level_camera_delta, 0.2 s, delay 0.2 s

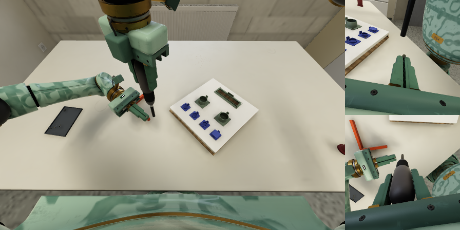R -64 209 226, 0 100 0, 82 -1 -57, 34. L -103 400 241, 79 24 -57, -58 -2 -82, 2. Base. Head 0 58. Camera 510, 0 85 53, 100 0 0

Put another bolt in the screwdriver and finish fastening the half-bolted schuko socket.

R491509499500500501466 L515506494499500494498 B500500500
